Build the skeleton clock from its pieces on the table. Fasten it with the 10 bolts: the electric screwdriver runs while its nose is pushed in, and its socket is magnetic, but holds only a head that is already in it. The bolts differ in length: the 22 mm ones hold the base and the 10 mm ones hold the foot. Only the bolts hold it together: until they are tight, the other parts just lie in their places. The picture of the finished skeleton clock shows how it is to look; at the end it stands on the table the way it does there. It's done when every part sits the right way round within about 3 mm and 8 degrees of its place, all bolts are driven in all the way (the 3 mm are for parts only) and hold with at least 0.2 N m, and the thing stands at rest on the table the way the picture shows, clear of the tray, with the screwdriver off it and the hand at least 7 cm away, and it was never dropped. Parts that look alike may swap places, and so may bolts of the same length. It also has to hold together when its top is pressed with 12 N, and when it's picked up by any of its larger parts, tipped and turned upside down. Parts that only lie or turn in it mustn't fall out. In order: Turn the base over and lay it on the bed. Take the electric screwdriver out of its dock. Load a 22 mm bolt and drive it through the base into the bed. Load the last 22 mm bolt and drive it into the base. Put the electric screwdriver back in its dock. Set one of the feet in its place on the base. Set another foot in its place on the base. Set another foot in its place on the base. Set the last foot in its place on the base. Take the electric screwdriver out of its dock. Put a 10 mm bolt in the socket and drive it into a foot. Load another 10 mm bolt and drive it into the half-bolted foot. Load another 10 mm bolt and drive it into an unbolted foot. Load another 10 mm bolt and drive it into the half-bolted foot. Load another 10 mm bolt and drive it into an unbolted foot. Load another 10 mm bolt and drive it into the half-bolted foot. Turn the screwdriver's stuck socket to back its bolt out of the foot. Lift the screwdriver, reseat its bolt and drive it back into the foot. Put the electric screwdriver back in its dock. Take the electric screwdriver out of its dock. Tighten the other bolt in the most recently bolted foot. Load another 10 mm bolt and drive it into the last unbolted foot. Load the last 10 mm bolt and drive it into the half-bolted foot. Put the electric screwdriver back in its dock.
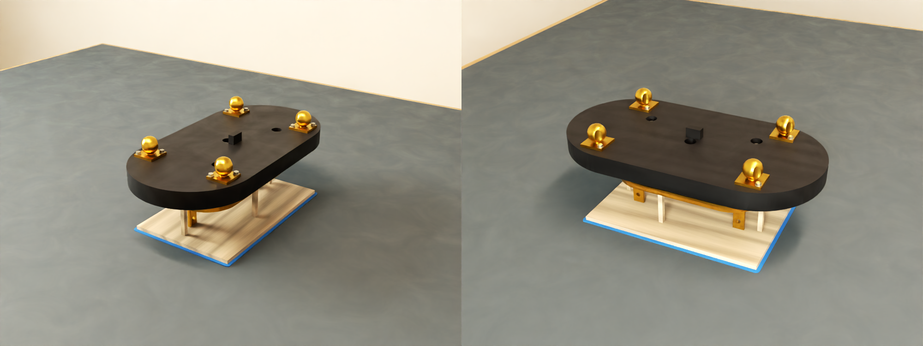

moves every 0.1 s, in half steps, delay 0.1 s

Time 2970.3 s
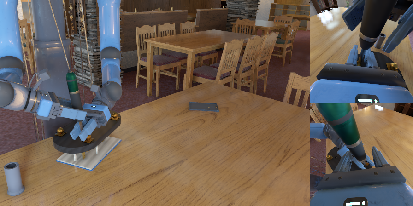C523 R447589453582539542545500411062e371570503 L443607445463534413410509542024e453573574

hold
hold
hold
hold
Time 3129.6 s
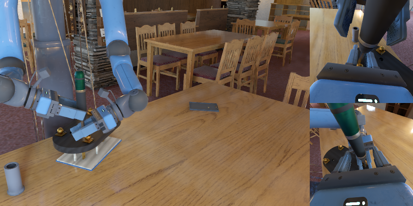C523 R447589453587541529533498406065e369572511 L439607449415537462460504592024e465560544

R500498500500528500489
R500498500502526498500
R502498500502526498500
R500500498500528500500
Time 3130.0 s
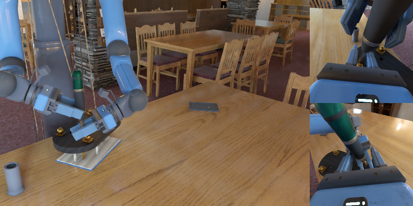C523 R447588453591540511513498401054e365574521 L439607449415537462460504592024e465560544

R498502498500528500496
R498500500500528498500
R498500500500526498497
R498500500500526500500
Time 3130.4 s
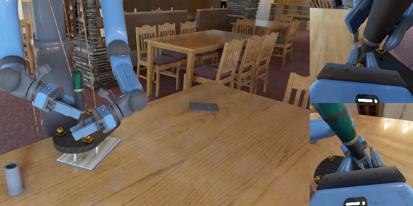C523 R447588453591540492492498400050e361574530 L439607449415537462460504592024e465560544

R498500500502526500500
R500500500502522498500
R500498500500514498500
hold
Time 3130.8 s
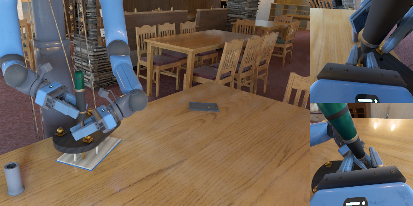C523 R447589453589539475474499404047e357574537 L439607449415537462460504592024e465560544

R500500500500502500503
hold
R500500500500500500490
hold
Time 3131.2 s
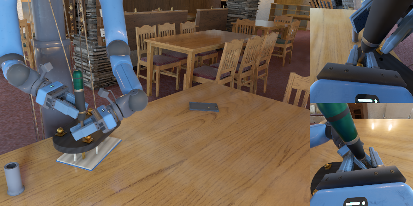C523 R447588453588539473471499404050e357573538 L439607449415537462460504592024e465560544

hold
hold
hold
hold
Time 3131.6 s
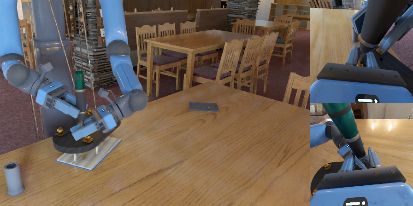C523 R447588453588539473471499404037e357573538 L439607449415537462460504592024e465560544

hold
hold
hold
hold
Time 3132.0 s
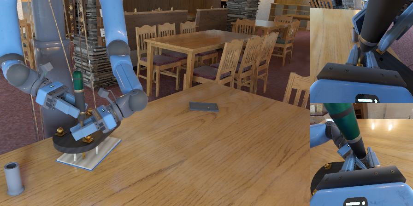C523 R447588453588539473471499404037e357573538 L439607449415537462460504592024e465560544

hold
hold
hold
R500498500502500500500 L500500498504500499500
